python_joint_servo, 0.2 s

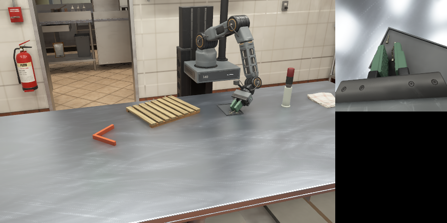R joints -15 59 100 -89 56 -25, 555 -24 25, 39 -74 -54, -88 -47 0, 15. Torso joints 496. Base. Camera 1879 -716 638, -89 22 -40, 25 97 -2
arm.servo_j([-0.268, 1.034, 1.745, -1.547, 0.979, -0.432])
arm.gripper.move(0.015)
torso.move(0.496)
base.move(0.000, 0.000, 0.000)

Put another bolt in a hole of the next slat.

arm.servo_j([-0.268, 1.038, 1.742, -1.548, 0.977, -0.431])
arm.gripper.move(0.018)
